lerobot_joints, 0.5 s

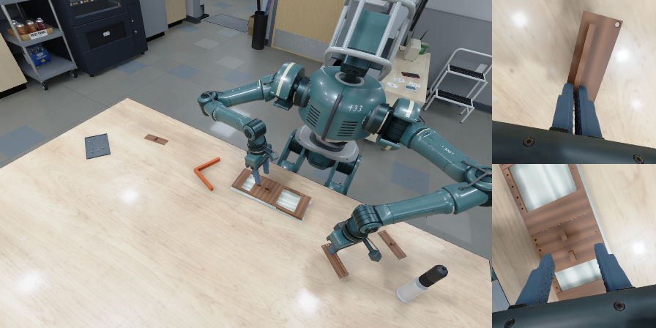R joints 55 56 -59 133 -98 89 -12, 327 -150 862, 0 27 -96, 99 -12 -4, 50. L joints 104 44 -122 104 -81 61 -74, 449 189 819, 0 -11 -99, 78 -62 7, 4. Torso joints 323. Base. Camera 978 73 1612, -64 -29 -71, -49 87 9
{"right_j1.pos": 54.8, "right_j2.pos": 55.7, "right_j3.pos": -58.9, "right_j4.pos": 132.9, "right_j5.pos": -98.1, "right_j6.pos": 88.5, "right_j7.pos": -11.8, "right_grip.pos": 45, "left_j1.pos": 104.1, "left_j2.pos": 43.9, "left_j3.pos": -122.0, "left_j4.pos": 104.4, "left_j5.pos": -81.2, "left_j6.pos": 60.9, "left_j7.pos": -73.7, "left_grip.pos": 4, "t1.pos": 322.7, "forward.pos": 0.0, "left.pos": 0.0, "turn_left.pos": 0.0}

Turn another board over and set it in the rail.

{"right_j1.pos": 44.4, "right_j2.pos": 64.4, "right_j3.pos": -45.3, "right_j4.pos": 124.9, "right_j5.pos": -73.4, "right_j6.pos": 65.3, "right_j7.pos": -16.7, "right_grip.pos": 45, "left_j1.pos": 101.3, "left_j2.pos": 53.1, "left_j3.pos": -112.4, "left_j4.pos": 108.3, "left_j5.pos": -64.0, "left_j6.pos": 51.0, "left_j7.pos": -59.2, "left_grip.pos": 0, "t1.pos": 322.6, "forward.pos": 0.0, "left.pos": -0.1, "turn_left.pos": 0.0}
